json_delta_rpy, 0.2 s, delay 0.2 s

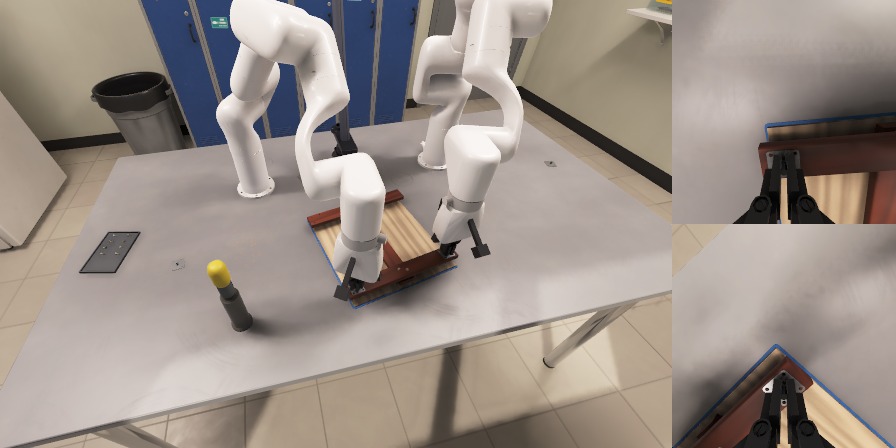R 548 -107 61, 0 -2 -100, -58 -82 1, 5. L 498 149 60, 0 1 -100, 9 -100 -1, 6. Camera 940 -231 658, -69 14 -71, 22 98 -2

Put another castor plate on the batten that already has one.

{"right": {"grip": 0.20}, "left": {"grip": 0.20}}
